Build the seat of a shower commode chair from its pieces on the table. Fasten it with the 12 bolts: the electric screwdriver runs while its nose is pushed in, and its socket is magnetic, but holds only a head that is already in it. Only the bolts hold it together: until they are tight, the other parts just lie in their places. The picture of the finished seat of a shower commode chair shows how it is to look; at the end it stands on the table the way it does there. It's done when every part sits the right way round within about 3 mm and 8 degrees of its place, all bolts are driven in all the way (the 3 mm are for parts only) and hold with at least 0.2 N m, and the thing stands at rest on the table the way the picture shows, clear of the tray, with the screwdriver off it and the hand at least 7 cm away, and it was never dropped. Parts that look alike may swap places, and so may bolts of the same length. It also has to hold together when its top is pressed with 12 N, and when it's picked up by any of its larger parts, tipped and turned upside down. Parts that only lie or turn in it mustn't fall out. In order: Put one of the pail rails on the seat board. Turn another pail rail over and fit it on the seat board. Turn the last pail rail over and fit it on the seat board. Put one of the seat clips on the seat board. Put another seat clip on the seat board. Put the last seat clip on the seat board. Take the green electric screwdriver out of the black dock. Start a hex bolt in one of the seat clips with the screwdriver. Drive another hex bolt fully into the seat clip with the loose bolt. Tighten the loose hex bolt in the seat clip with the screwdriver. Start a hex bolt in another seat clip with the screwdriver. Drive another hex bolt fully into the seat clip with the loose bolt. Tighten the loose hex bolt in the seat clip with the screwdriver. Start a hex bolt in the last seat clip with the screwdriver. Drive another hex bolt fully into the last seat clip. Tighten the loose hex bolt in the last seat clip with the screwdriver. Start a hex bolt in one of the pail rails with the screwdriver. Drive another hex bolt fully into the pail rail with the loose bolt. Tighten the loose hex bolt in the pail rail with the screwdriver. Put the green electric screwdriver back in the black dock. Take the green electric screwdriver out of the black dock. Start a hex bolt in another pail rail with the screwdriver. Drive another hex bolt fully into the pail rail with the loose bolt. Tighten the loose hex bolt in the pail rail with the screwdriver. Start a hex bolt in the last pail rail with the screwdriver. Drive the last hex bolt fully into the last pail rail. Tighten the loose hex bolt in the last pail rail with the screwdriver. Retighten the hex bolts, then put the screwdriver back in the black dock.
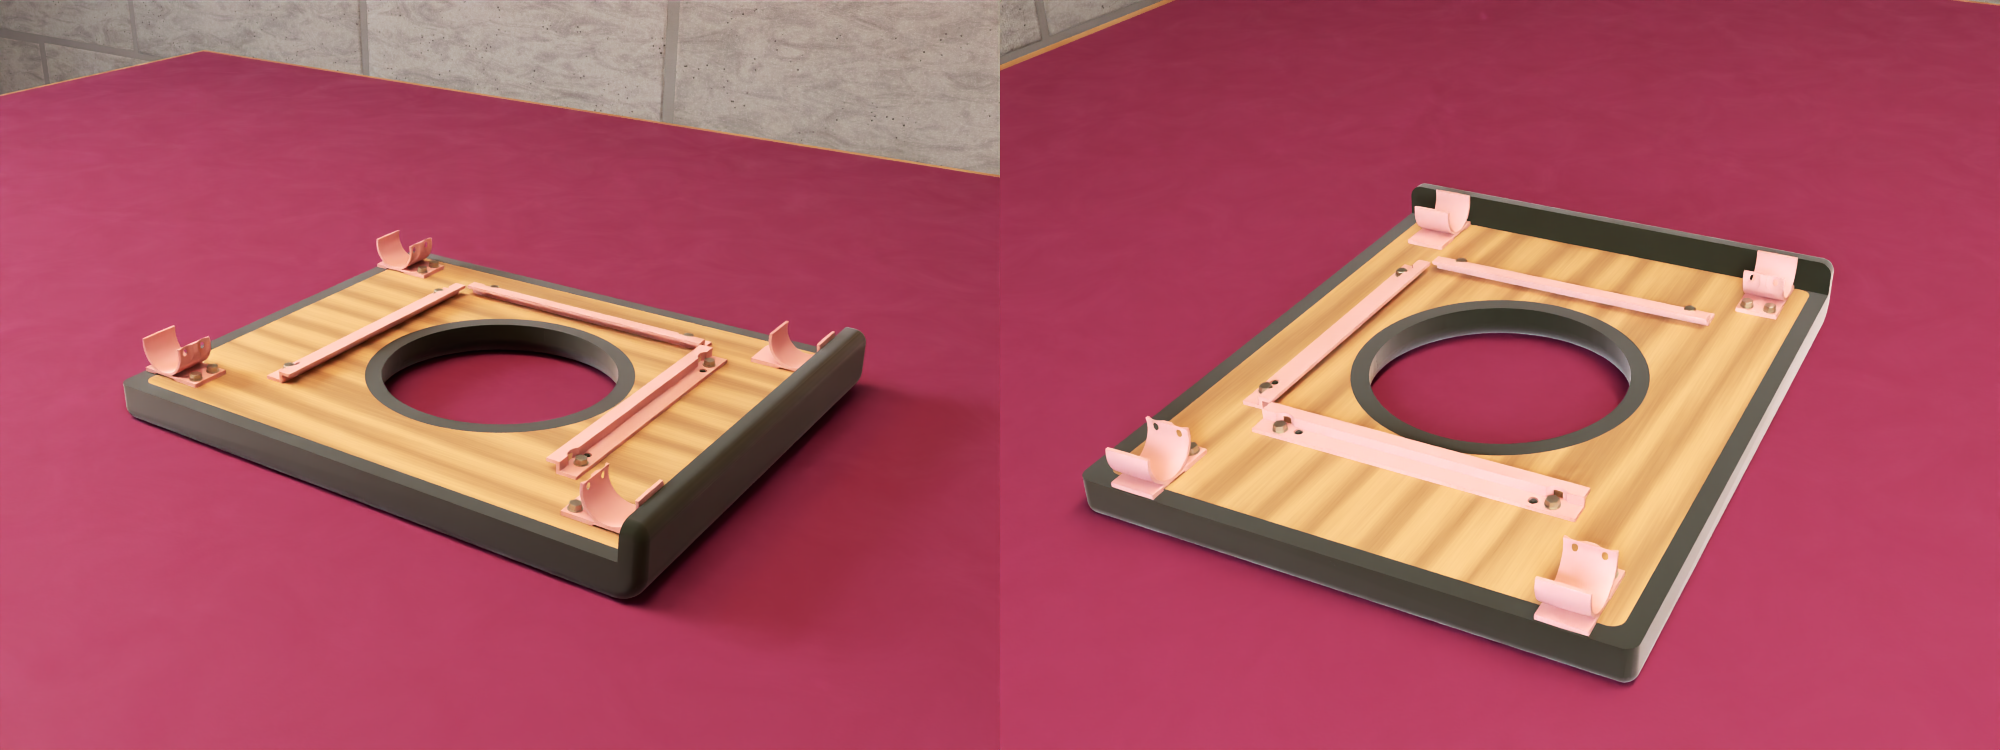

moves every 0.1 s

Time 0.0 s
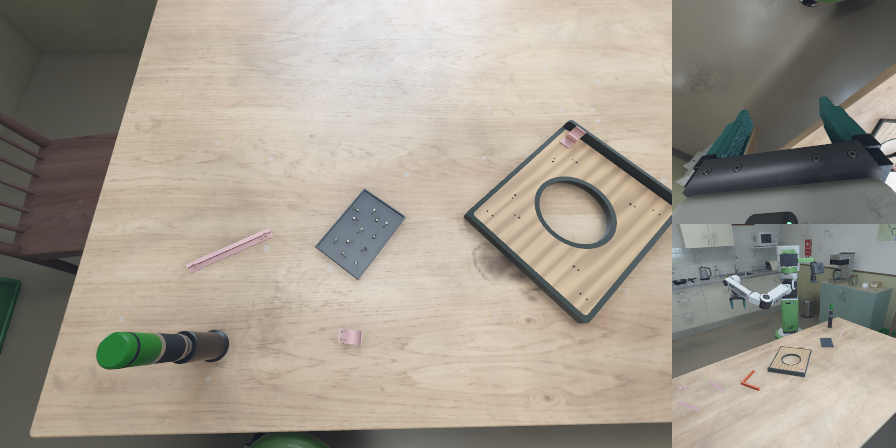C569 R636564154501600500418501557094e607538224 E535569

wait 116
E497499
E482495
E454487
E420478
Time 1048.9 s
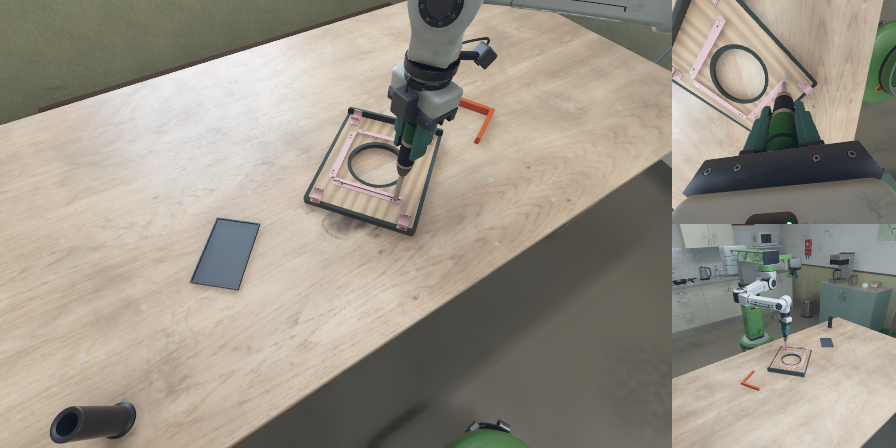C559 R533596345502600500555499416031e607531313 E469559

hold
R500504500
hold
R500503500
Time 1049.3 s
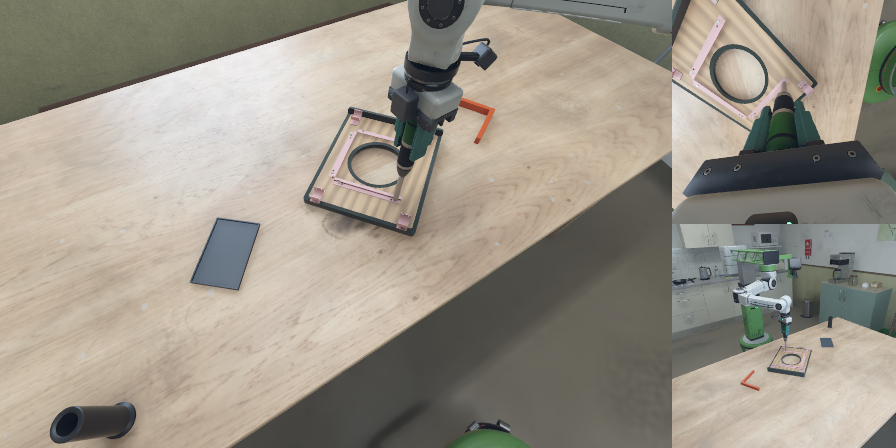C559 R533596345502600500555499416031e608531313 E469559

hold
hold
hold
R500504499
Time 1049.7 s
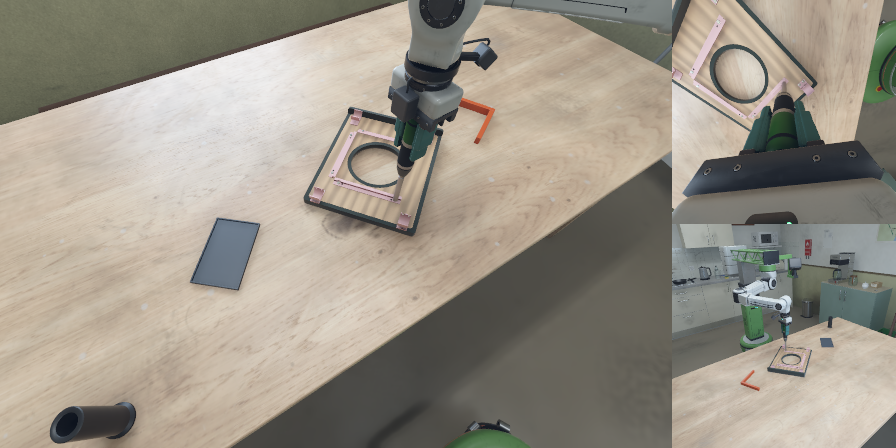C559 R533596345501600500555499416031e608531313 E469559

hold
hold
hold
hold
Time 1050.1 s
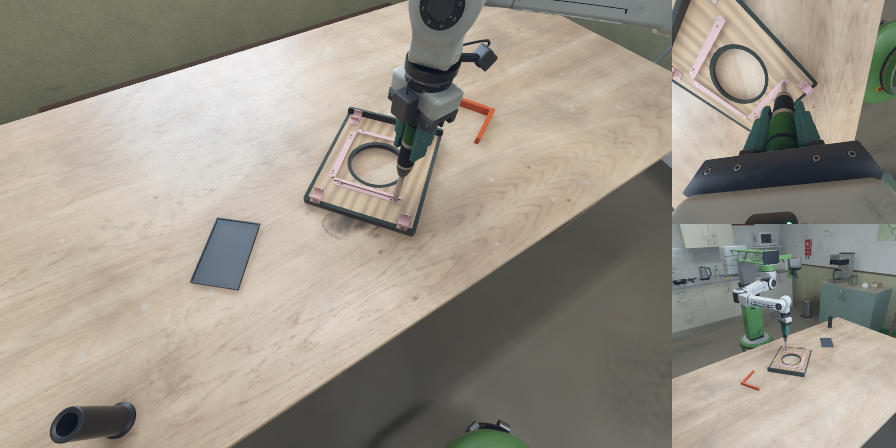C559 R533596345501600501555500416031e608531313 E469559

hold
hold
R500504500
hold
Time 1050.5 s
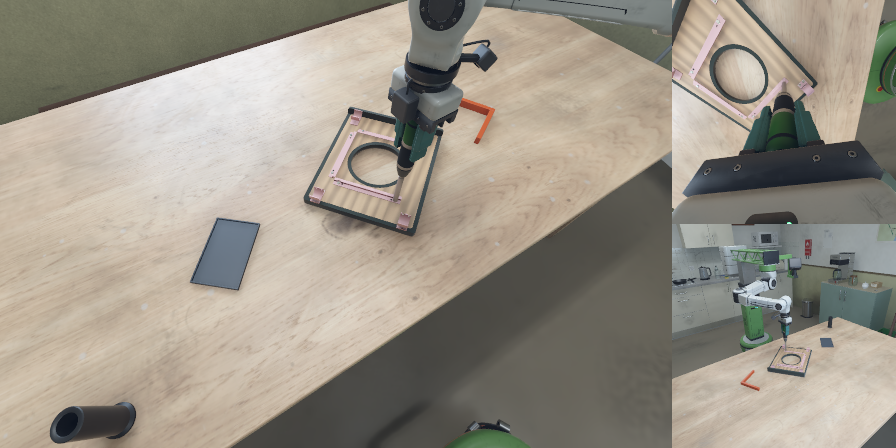C559 R533596345501600500555500416031e608531313 E469559

R500503500
hold
hold
hold
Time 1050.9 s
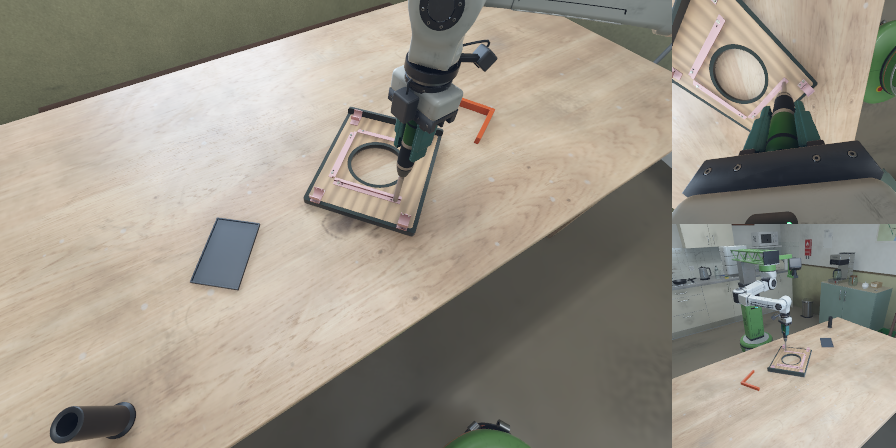C559 R533596345501600500555500416031e608531313 E469559

hold
hold
hold
hold
